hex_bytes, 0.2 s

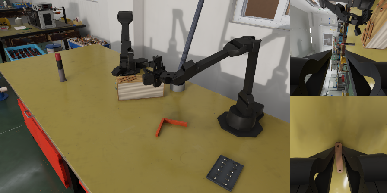R -129 651 1290, 1 100 0, 84 -1 -54, 12. L -2 395 978, -68 2 73, 2 100 0, 26. Camera 664, 0 50 86, 100 -1 0

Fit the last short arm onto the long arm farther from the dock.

80180A7667FA807806DF77F381089D8067FA7FC9BD
